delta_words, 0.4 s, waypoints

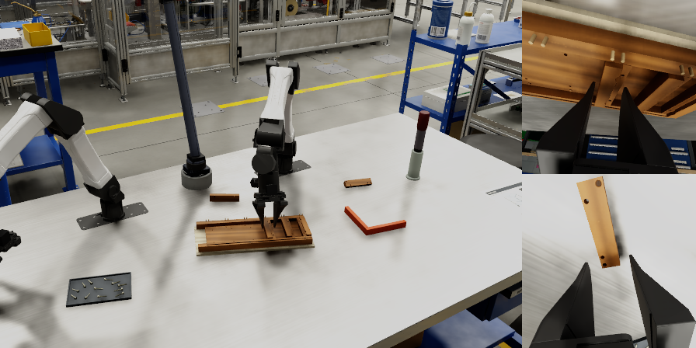R -662 835 1043, -1 100 0, 22 0 98, 44. L 41 835 1254, 8 89 -46, 99 0 16, 31. Camera 873, 1 48 88, 100 -2 0

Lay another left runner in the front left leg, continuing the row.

R right 1 down 19 tipaway 0 close 21 L up 25 tipaway 0 open 4
